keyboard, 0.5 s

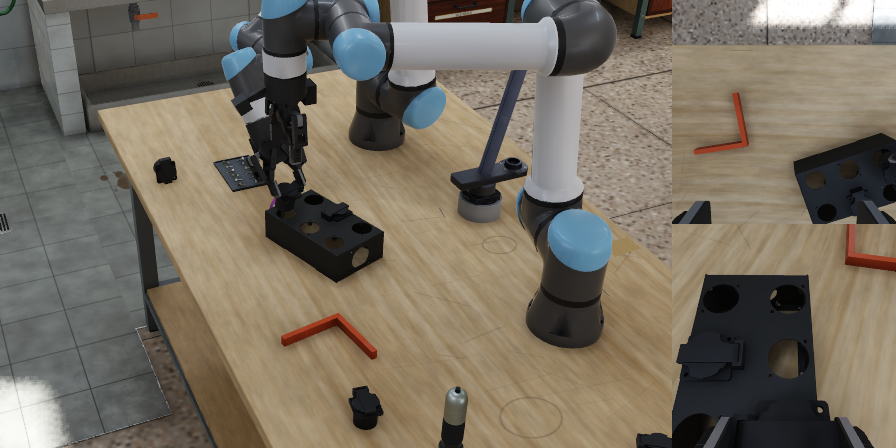R -86 1042 1724, 38 83 -40, -72 0 -69, 62. L -76 821 1491, 0 100 0, -41 0 91, 85. Camera 1946, 1 55 83, 100 -2 0

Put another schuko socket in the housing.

R> f12 w1 x14
